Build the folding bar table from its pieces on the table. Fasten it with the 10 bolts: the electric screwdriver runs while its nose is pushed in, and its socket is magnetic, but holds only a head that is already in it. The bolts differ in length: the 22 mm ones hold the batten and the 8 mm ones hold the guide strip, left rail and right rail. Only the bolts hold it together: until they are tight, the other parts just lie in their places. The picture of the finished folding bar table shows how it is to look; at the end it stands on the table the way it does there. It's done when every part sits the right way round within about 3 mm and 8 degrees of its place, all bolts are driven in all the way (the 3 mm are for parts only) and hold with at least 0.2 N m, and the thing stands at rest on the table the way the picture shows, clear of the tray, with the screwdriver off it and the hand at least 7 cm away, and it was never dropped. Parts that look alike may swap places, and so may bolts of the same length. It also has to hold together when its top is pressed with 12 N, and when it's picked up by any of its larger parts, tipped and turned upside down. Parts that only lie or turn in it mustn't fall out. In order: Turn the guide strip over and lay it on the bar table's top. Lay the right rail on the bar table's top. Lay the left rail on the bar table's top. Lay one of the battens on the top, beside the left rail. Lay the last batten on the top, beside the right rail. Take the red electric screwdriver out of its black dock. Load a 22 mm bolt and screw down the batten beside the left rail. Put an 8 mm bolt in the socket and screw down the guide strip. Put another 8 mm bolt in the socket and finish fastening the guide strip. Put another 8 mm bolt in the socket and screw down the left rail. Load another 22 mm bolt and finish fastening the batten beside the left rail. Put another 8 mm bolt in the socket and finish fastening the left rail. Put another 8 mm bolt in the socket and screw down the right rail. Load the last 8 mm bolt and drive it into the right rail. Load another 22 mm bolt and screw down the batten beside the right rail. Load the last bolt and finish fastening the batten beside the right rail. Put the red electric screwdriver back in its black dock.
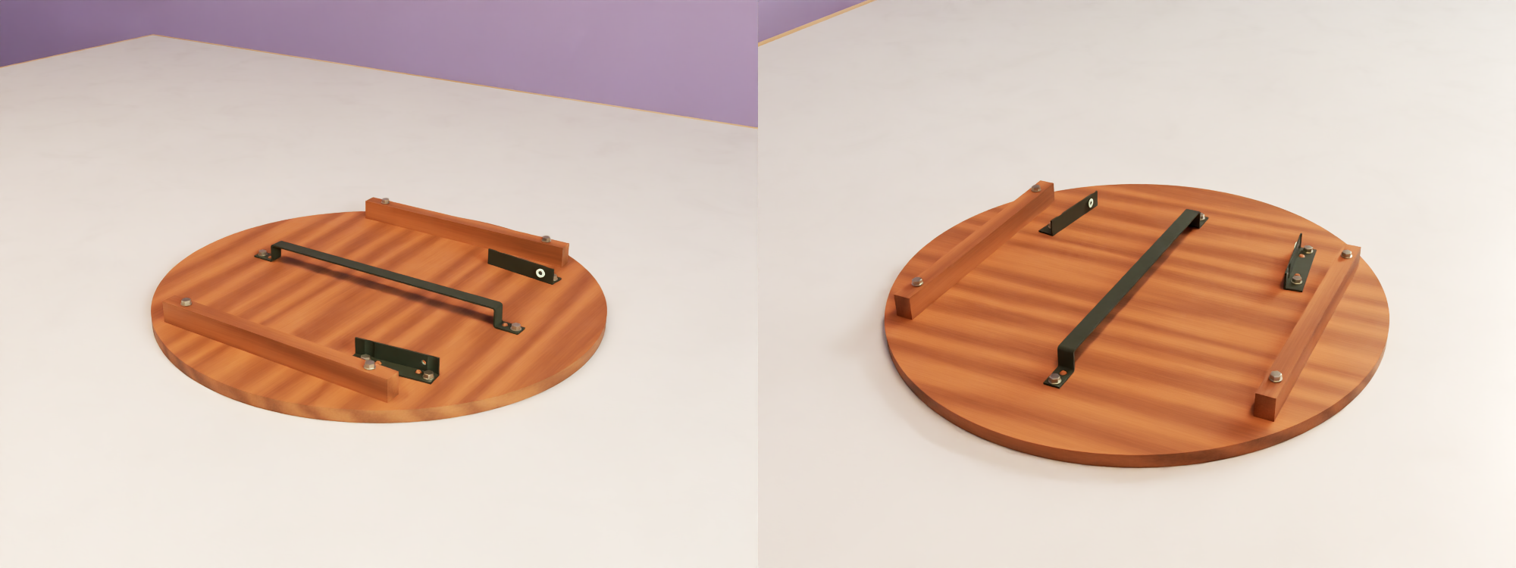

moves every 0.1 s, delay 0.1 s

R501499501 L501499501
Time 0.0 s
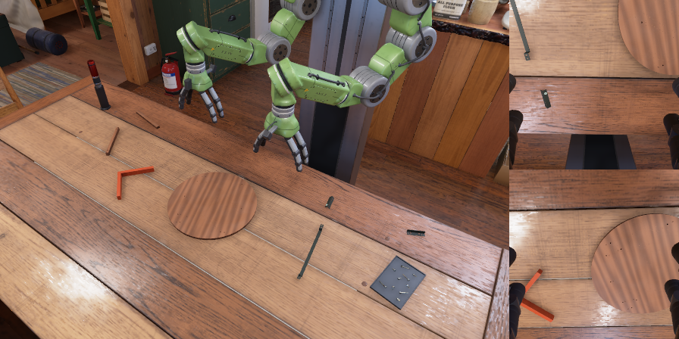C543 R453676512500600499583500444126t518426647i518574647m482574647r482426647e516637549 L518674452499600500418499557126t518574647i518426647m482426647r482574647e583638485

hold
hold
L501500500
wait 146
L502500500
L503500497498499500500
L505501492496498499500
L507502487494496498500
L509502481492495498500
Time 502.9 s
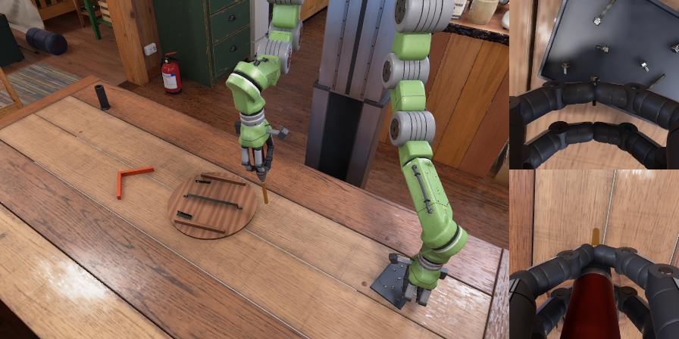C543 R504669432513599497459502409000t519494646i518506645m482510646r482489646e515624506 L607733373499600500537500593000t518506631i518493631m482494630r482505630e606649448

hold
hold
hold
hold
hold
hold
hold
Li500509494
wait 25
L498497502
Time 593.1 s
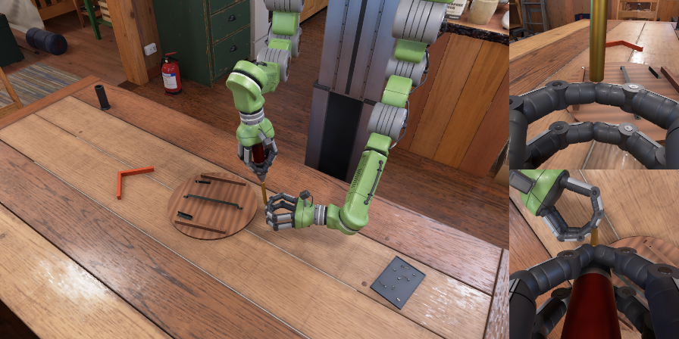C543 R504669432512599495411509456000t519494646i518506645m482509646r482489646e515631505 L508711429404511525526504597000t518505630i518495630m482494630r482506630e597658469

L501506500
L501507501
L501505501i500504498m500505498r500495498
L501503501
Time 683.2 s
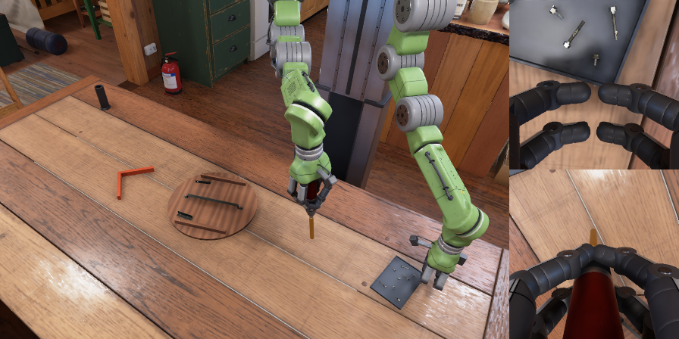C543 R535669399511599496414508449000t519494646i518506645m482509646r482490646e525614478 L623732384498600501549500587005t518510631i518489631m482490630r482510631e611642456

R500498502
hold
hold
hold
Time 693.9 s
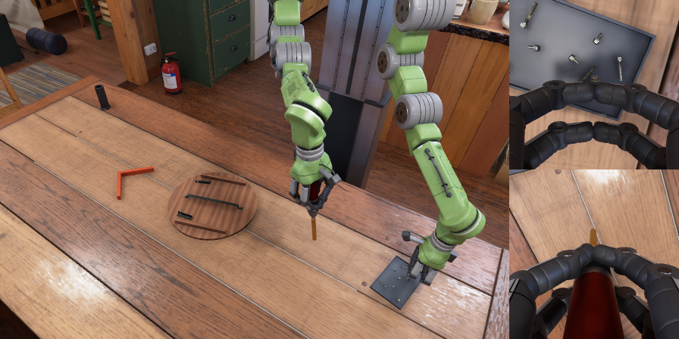C543 R536669398512599495420507441000t519494646i518506645m482509646r482490646e525614478 L612729387485599507545501589000t518506631i518493631m482493630r482506631e610639455

R500498501498488500500 L449489507510491527500e503501486
R500498502498487500500 L448489508510490529500e503510490
R499498502498487501500e500501499 L447489507509490530500
R499497502498487501500 L446489507508490531500t500498499e501513494
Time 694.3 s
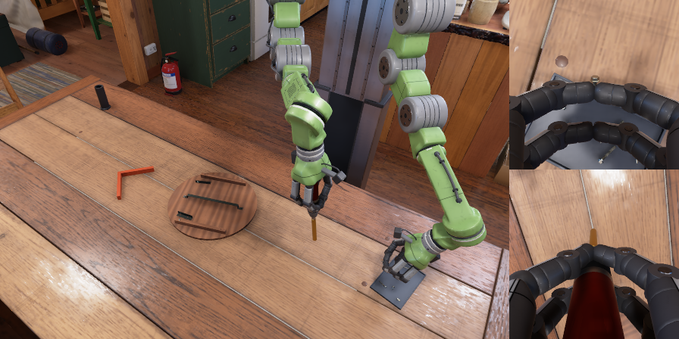C543 R536669398512599495431505427000t519494646i518506645m482509646r482490646e525616478 L591725389450585515533502594000t518506631i518494631m482493630r482506631e611639450

R500497502498488501500 L445489507506490531500
R500499503499487501500 L445491509505490531500
R500496501498487500500 L445489508504490531500e495517501
R500500502499488500500e500498498 L448491509503491530500
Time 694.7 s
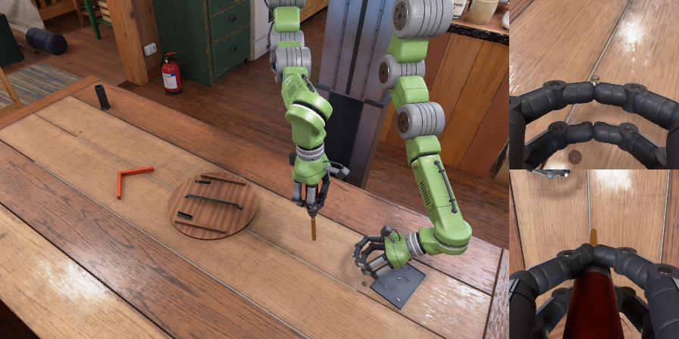C543 R536668398512599494446501416000t519494646i518506645m482509646r482490646e525617478 L568720391418556513518505598000t518506631i518494631m482493630r482506631e610644450

R500499501499489501500 L453491508502491527500
R500497501498490501500 L461490506501492522500
R500499502499491500500 L470492506500494518500e492508497
R500499502499494500500 L481493505500496512500
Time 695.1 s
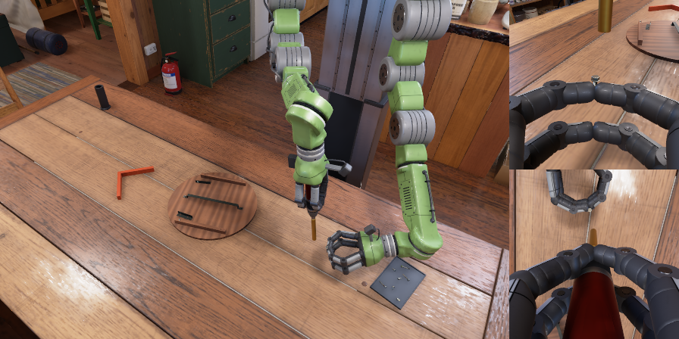C543 R536669398512599494460499408000t519494646i518506645m482509646r482490646e525617478 L548716393403522504505505600000t518506631i518494631m482493630r482506631e607651451

R499498502499496500500 L489495504500498507500
L495497503
hold
hold
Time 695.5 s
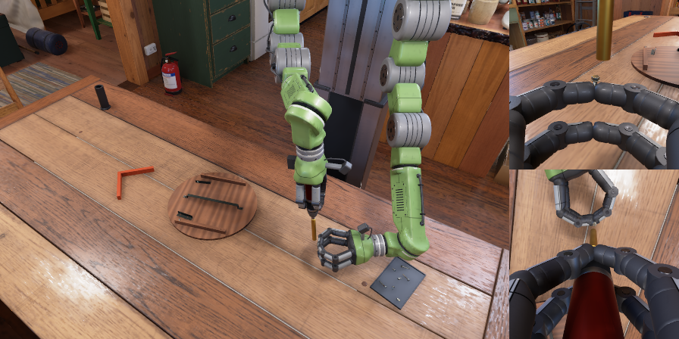C543 R535669399512599494467499406000t519494646i518506645m482509646r482490646e525618478 L543714394401511500501505600000t518506631i518494631m482493630r482506631e605652450

L500499502500499500500
hold
hold
hold
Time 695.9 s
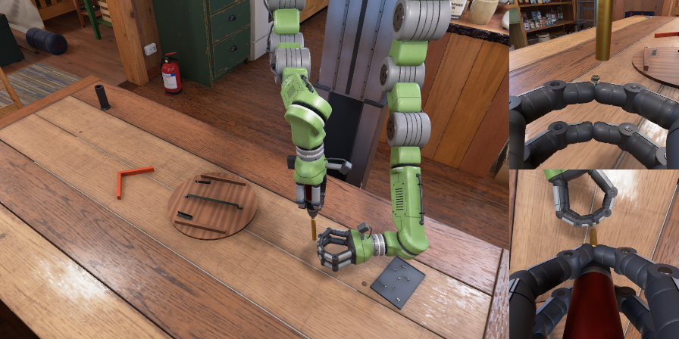C543 R535669399512599494467499406000t519494646i518506645m482509646r482490646e525618478 L542714394401511499500505600000t518506631i518494631m482493630r482506631e605652451

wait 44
Lt500497499i500505497m500505498r500495498
L499498502502500500500t500494497i500509494m500509495r500491495
L497497503505500500500t500492495i500513491m500513492r500487492e499503504
L495496505509499500500
L495496507511498500500e498506512
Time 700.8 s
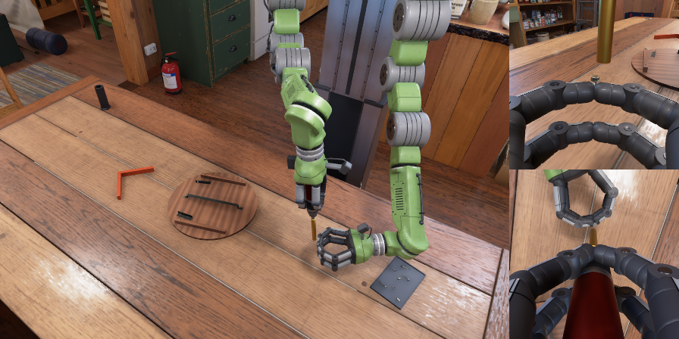C543 R535669399512599494467499406000t519494646i518506645m482509646r482490646e525618478 L542713394401511500500501600000t518506631i518494631m482494630r482505630e605653453

L496496506509499500500
L497497505506499500500e499505507
L498496502
L499497502e500506505
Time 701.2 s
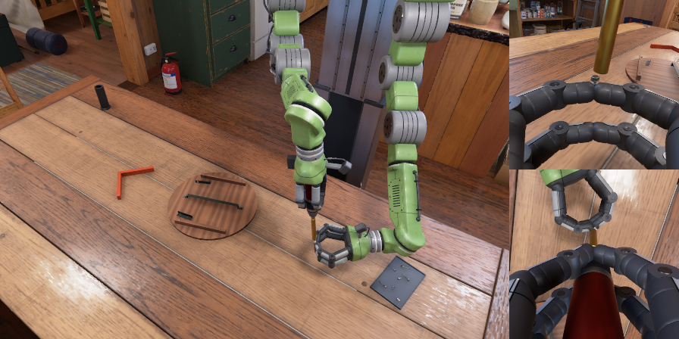C543 R535669399512599494467499406000t519494646i518506645m482509646r482490646e525618478 L540712396401511499498489599000t518506631i518494631m482494630r482505630e604654456

L500497502
L500497502
Le500503501
Re500496499 L499497502
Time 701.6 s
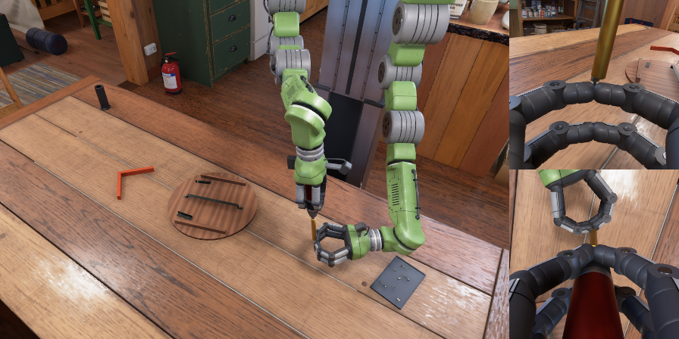C543 R535669398512599494467498406000t519494646i518506645m482509646r482490646e525619478 L540711396401511499498489599000t518506631i518494631m482494630r482505630e604655458

hold
L499497501500500500500
L500499502
L500498502
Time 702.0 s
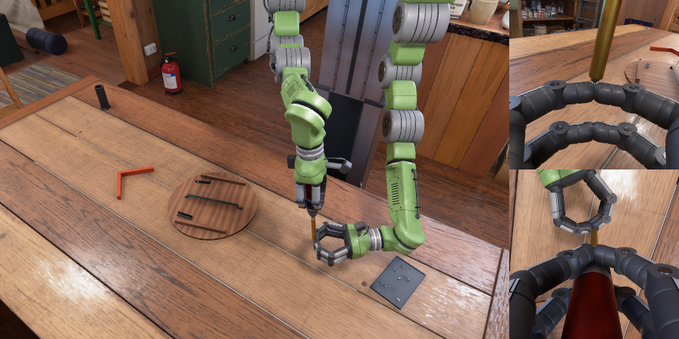C543 R535668399512599494467499406000t519494646i518506645m482509646r482490646e525618478 L540711397401511499498488599000t518506631i518494631m482494630r482505630e604655458

hold
L500498502
L499498503
hold
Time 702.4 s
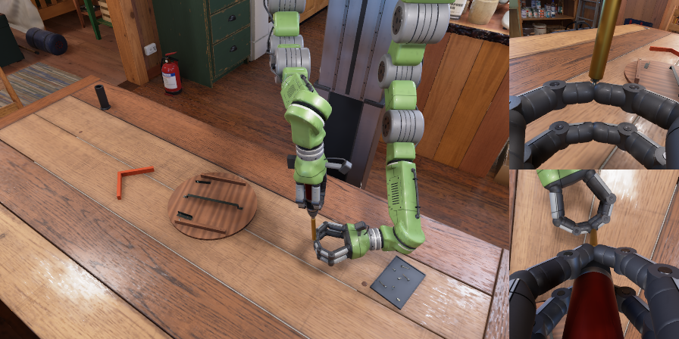C543 R535668399512599494467498406000t519494646i518506645m482509645r482490646e525618478 L540711397401511499498488599000t518506631i518494631m482494630r482505630e604655459

L499498502499500500500
L500498501497501500500
L500498500494501500500
L500498499491501500500
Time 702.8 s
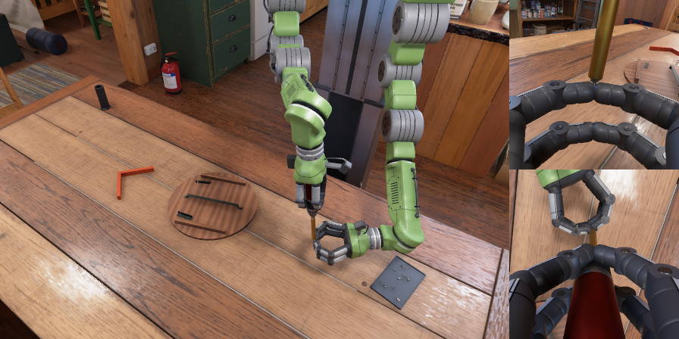C543 R535668399512599494467499406000t519494646i518506645m482509645r482490646e525618478 L540711397401511500498490599000t518506631i518494631m482494630r482505630e604655459

L500498498489501500500
L500499498490501500500
L500498499494501500500
hold
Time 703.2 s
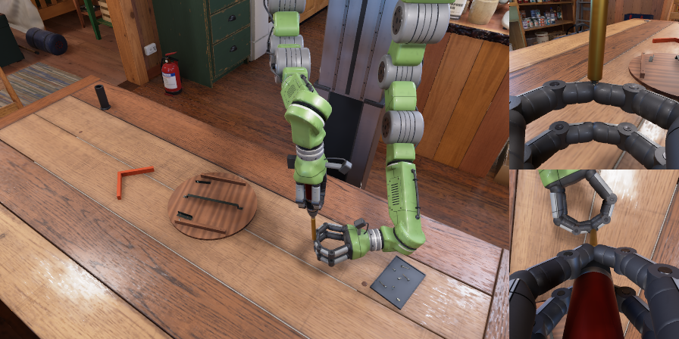C543 R535668399512599494467499406000t519494646i518506645m482509646r482490646e525618478 L540711396401511500500503600000t518505631i518494631m482494630r482505630e604656458

L500498501499500500500i500514490
hold
hold
hold
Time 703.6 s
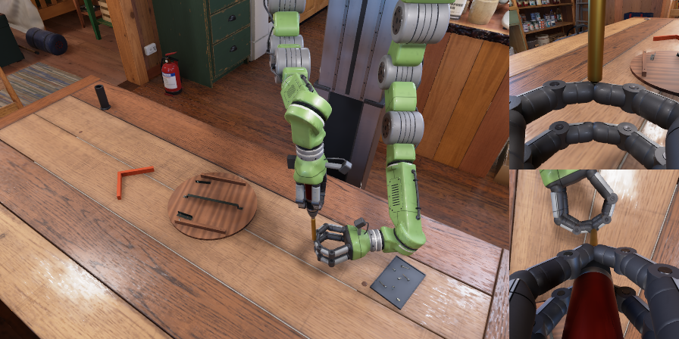C543 R535669399512599494467499406000t519494646i518506645m482509646r482490646e525618478 L540710396401511500500506600000t518505631i518494631m482494630r482505630e604656458

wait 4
R500499502499492501500
R500499502497479502500
R500499502496468502500
R500499502495463502500
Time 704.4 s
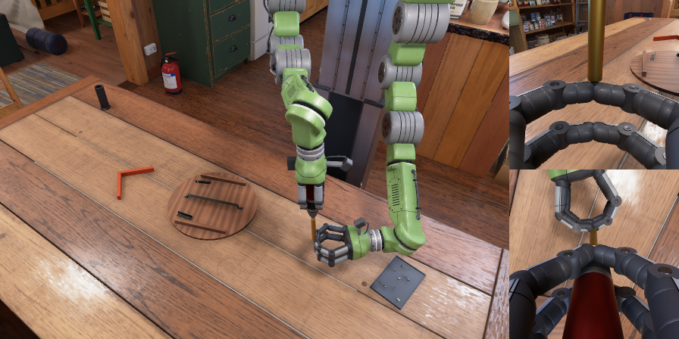C543 R535669399512599494485496401000t519494646i518506645m482509646r482490646e525618478 L540710396401511500500506600000t518505631i518494631m482494630r482505630e604656458

R500498502496466501500
R500498502497474501500
R500498501499493501500
R500498501502516499500
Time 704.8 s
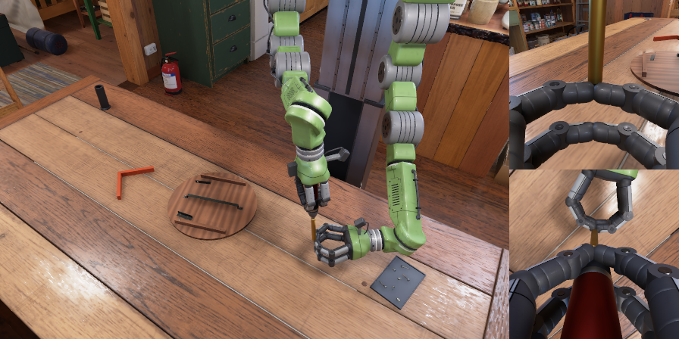C543 R535669399512599494527491404000t519494646i518506645m482509646r482490646e525620477 L540710396401511500500506600000t518506631i518494631m482494630r482505630e604656458

R500498502504536498500
R499498502506547498500e500494500
R499498502506551497500 L499499502
R499498502506551497500e499497499
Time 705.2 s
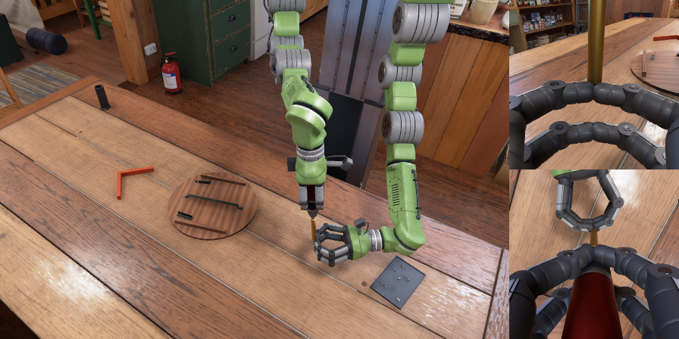C543 R535669399512599494476497403000t519494646i518506645m482509646r482490646e525619478 L540710396401511500500506600000t518505630i518493631m482494630r482505630e604656458

R499498502506549497500
R500498502506544498500e500500498
R500498502504529499500 Le500498498
R500499502501506500500 Lt500493496i499514489
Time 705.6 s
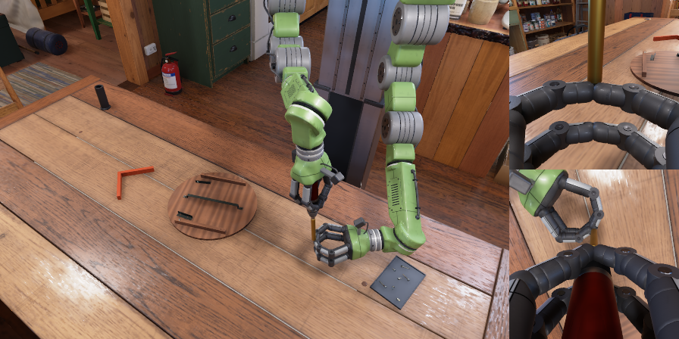C543 R536669398512599495421506438000t519494646i518506645m482509646r482490646e525617478 L540710396401511500500506600000t518505630i518493631m482494630r482505630e604656459

R500497502497485501500 Li499514489
R500499502496470501500 Li499514489
R500498502495464502500
R500498502495463502500
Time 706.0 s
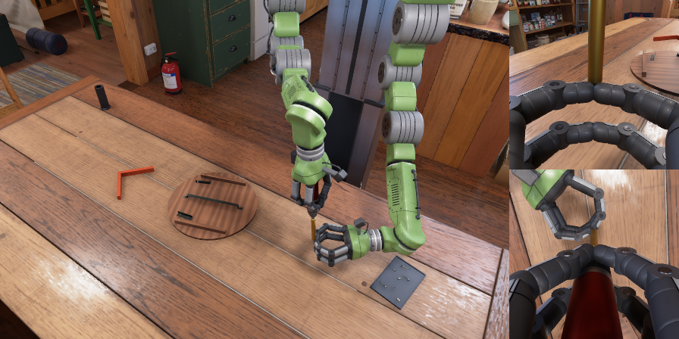C543 R536669398512599495439503421000t519494646i518506645m482509646r482490646e525619478 L540710396401511500500506600000t518505631i518494631m482494630r482505630e604656458

R500498502496472501500 Li499514489
R500498502498486501500 Li499514489
R500498502500496500500
Lt500493495i500512493
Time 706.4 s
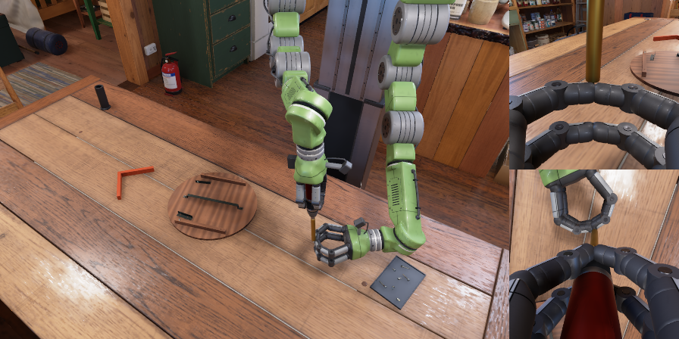C543 R535669399512599494467498406000t519494646i518506645m482509646r482490646e525620478 L540710396401511500500506600000t518505630i518495630m482494630r482505630e604656458

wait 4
Lt500493496i500510494m500511494r500489493
Lt500495497i500509495m500509495r500491495
Li500507496m500508496r500492495
Lt500496497i500506496m500507496r500493496
Lt500497498i500506497m500506497
L500500501i500505497r500494497
L500501502m500505497
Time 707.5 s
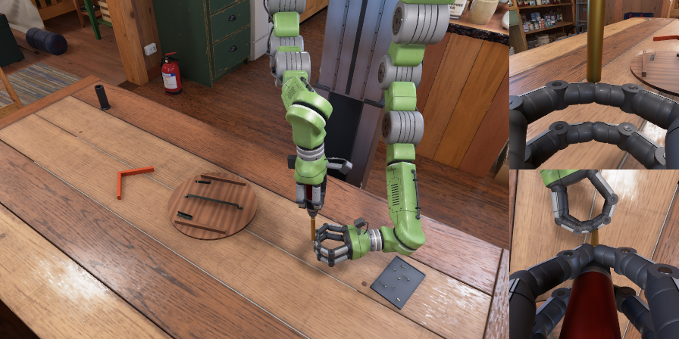C543 R536669399512599494467499406000t519494646i518506645m482509646r482489646e525620477 L540710396401511500500506600000t518505630i518495630m482494630r482505631e604656458

L500503502i500504498r500495497
L501504501
L501505500t500498499m500505498
L501505500
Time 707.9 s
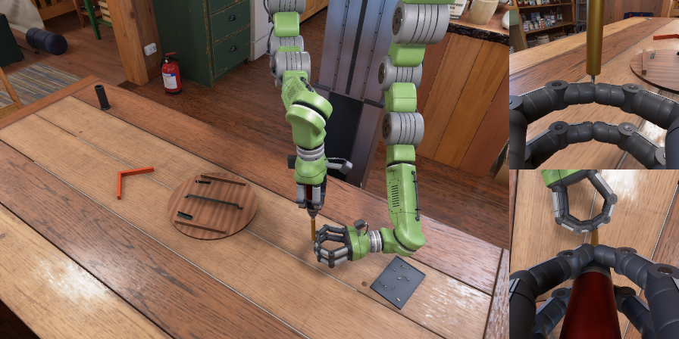C543 R536669399512599494467499406000t519494646i518506645m482509646r482490646e525620477 L540712396401511500500506600000t518505630i518495630m482494631r482506631e604656457

L501505501
L500504501
L500502502m500505497
hold
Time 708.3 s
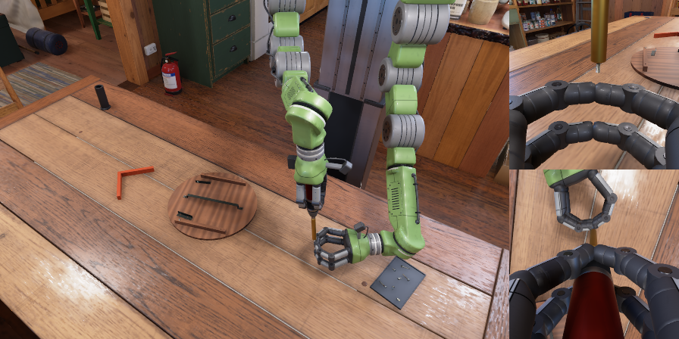C543 R536669399512599494467499406000t519494646i518506645m482509646r482490646e525620477 L540714395401511500500506600000t518505631i518495630m482494631r482506631e604657456

hold
L500499501
hold
hold
hold
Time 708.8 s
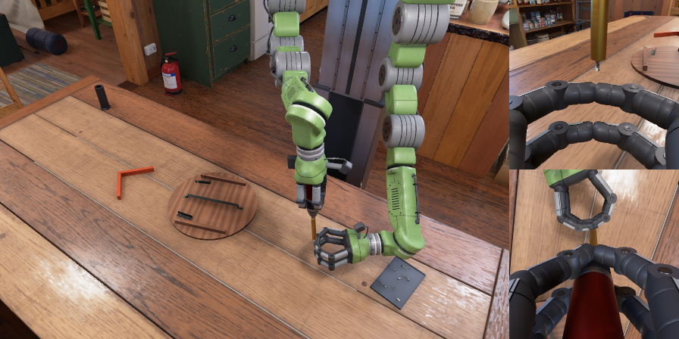C543 R536669399512599495467499406000t519494646i518506645m482509646r482490646e525620477 L541715395401511500500506600000t518505631i518495630m482494631r482506631e604657456

hold
hold
hold
hold
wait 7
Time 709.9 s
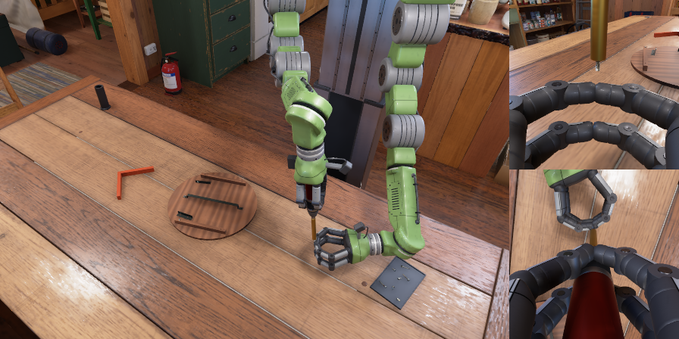C543 R536669399512599494467499406000t519494646i518506645m482509646r482490646e525620477 L541714395401511500500506600000t518505631i518495630m482494631r482506631e604657456

hold
hold
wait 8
R498499504 L502499501500500498500i500503499m500504498r500496498
R495500507 L506499499500500496500t500501499i500499499m500500499r500500499
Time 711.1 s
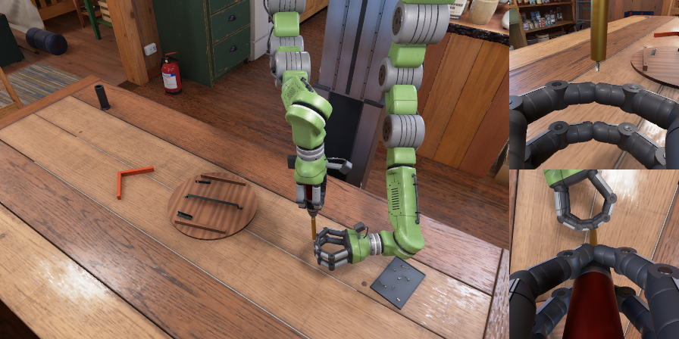C543 R536669399512599494467499406000t519494646i518506645m482509646r482490646e525620477 L541715395401511500500506600000t518505631i518495630m482494631r482506631e604657456

R489503514500500501500 L512499496499501492500t500504500i500495500m500497500r500504500
R484506521 L519499493498502488500t500505500i500495500m500496500r500505500
R478509528501500502500 L527499489497503483500
R472510534501500502500 L533500486497504478500r500502500
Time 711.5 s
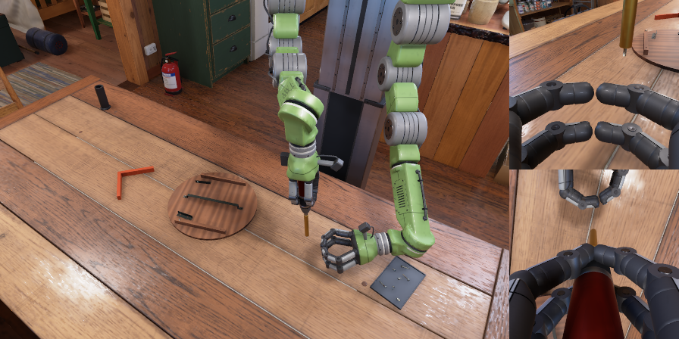C543 R531671405511599494467498406000t519494646i518506645m482509646r482490646e524623482 L547715393403524501503507600002t518510631i518491630m482491631r482509631e606655456

R468512538501500503500e490520529 L538501484497504475500
R467514541502500503500 L541501483497504473500
R467514541502500503500 L541501483496504473500
R466514541502500503500 L541501482496505472500
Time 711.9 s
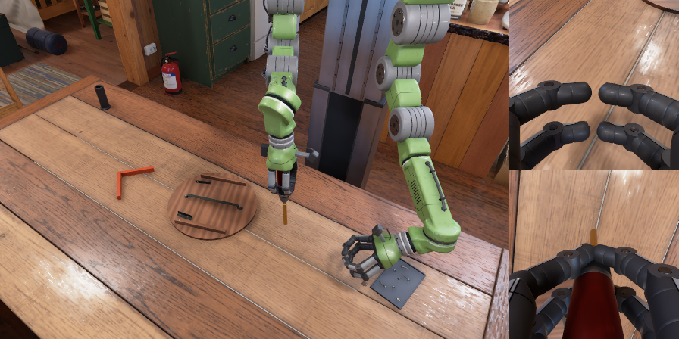C543 R518677420507600495467498406000t519494646i518506645m482509646r482490646e520631495 L563716386417556504511509599004t518511631i518490630m482490631r482511631e608650455

R466515541502500503500 L541502482497504472500
R465515541502500503500 L540502482497504472500
R465515541502500503500 L540503483496504472500
R466515541502500503500e497516528 L540502482496505472500
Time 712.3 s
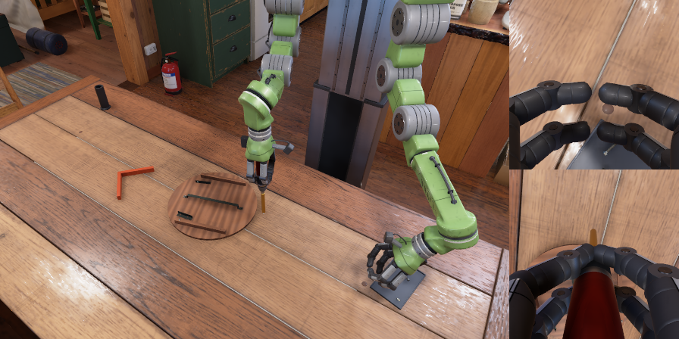C543 R503683436503600497467498406000t519494646i518506645m482509646r482490646e517637509 L581718378444583506520507598004t518511631i518490630m482490631r482511631e609646451

R470515539 L540502482496505473500e496495487
R473516534502500502500 L538502483496504473500
R479513526 L534501485497503476500
R485513519501500502500 L528502488497503479500
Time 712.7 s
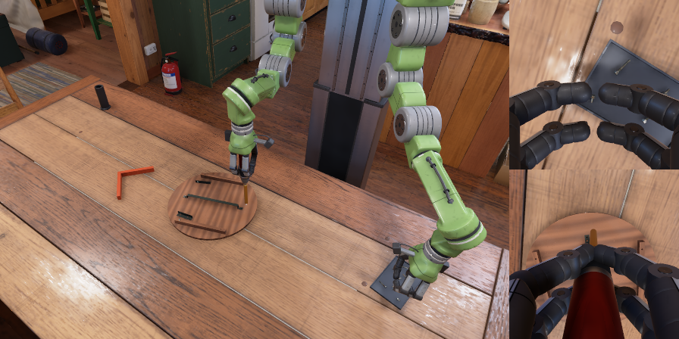C543 R491689450501600498467499406000t519494646i518506645m482509646r482490646e517643520 L598720371478597503528503596005t518511631i518490630m482490631r482511631e608644446

R491509512 L521501492498503484500
R495506506501500501500 L514501495498502489500
R498503503 L507500498499501494500
L502500500
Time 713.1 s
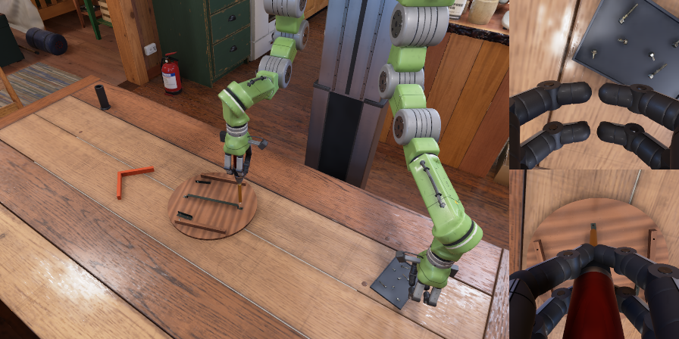C543 R488693454499600500467499406000t519494646i518506645m482509646r482490646e517646523 L606721367497600501531500595005t518511631i518490630m482490631r482511631e606644443

hold
hold
hold
hold
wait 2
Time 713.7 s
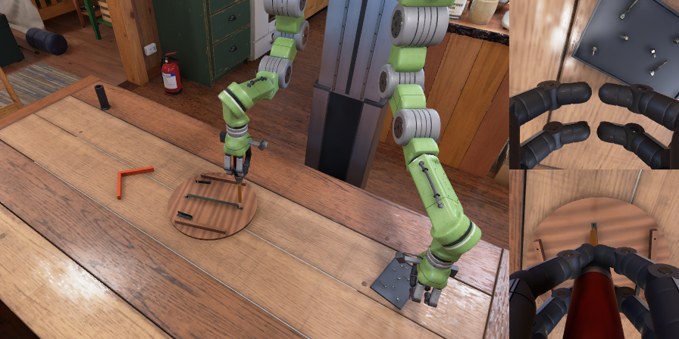C543 R488694454499600500467499406000t519494646i518506645m482509646r482490646e517646523 L606721367498600501531499595005t518511631i518490630m482490631r482511631e606644443

hold
hold
hold
hold
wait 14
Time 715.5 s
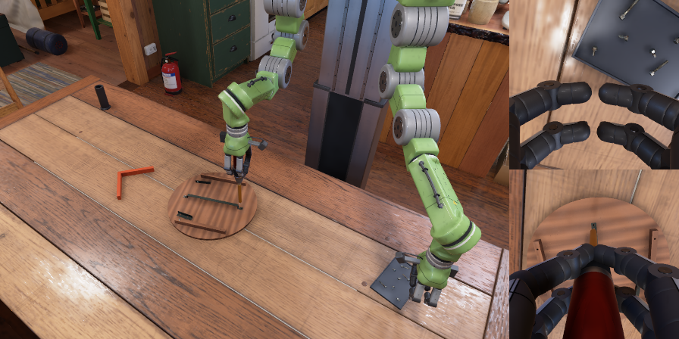C543 R488694454499600500467499406000t519494646i518506645m482509646r482490646e517646523 L606721367498600501531499595005t518511631i518490630m482490631r482511631e606644443

hold
R501500501
R501501501
R501504501
R502507500
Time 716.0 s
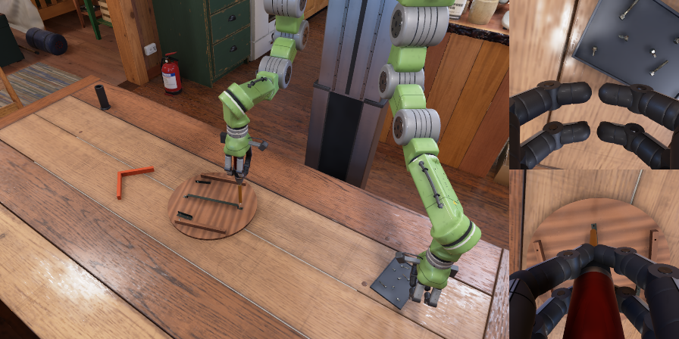C543 R488695454499600500467499406000t519494646i518506645m482509646r482490646e517646523 L606721367498600501531499595005t518511631i518490630m482490631r482511631e606644443

R502509500
R501507501
R501505501
R500503502
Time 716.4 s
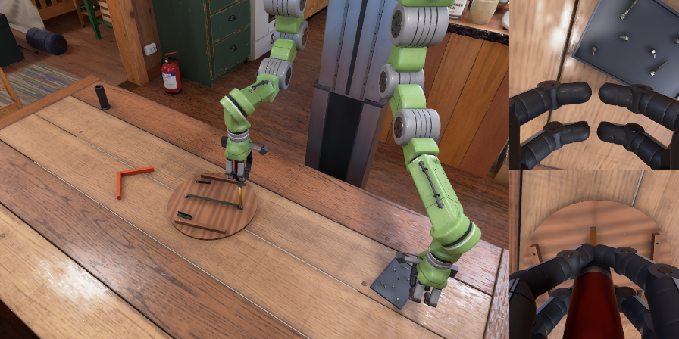C543 R489698454499600500467499406000t519494646i518506645m482509646r482490646e517648523 L606721367498600501531499595005t518511631i518490630m482490631r482511631e606644443

R500501501499500500500
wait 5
R500499502
hold
hold
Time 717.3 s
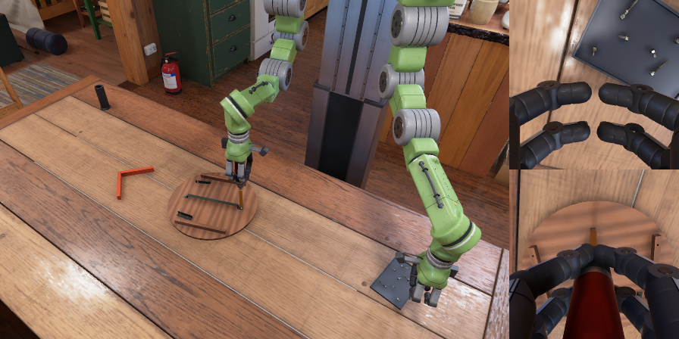C543 R489699454499600499467499406000t519494646i518506645m482509646r482490646e517649524 L606721367498600501531499595005t518511631i518490630m482490631r482511631e606644443

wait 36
R501501501
R501503502
R501503502
hold
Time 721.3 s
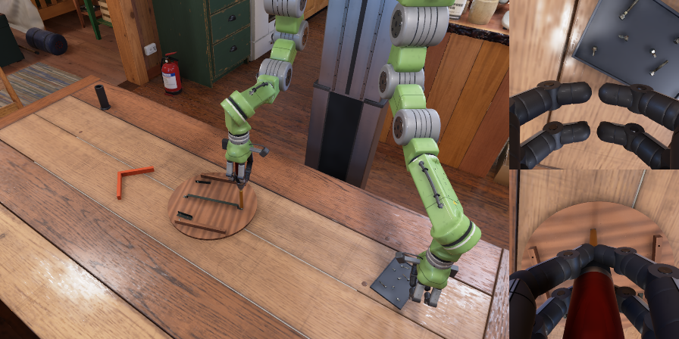C543 R489700454499600499467499406000t519494646i518506645m482509646r482490646e518649524 L606721367498600501531499595005t518511631i518490630m482490631r482511631e606644443

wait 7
R500499501
R499500501
hold
R500501502
R500502502
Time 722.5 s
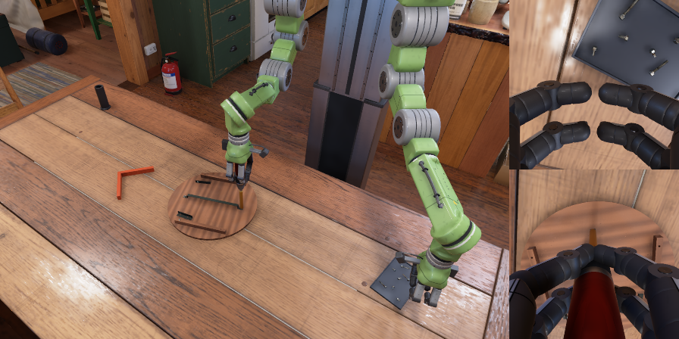C543 R489701454499600499467499406000t519494646i518506645m482509646r482490646e517649524 L606721367498600501531499595005t518511631i518490630m482490631r482511631e606644443

R500503502
hold
R500504502
hold
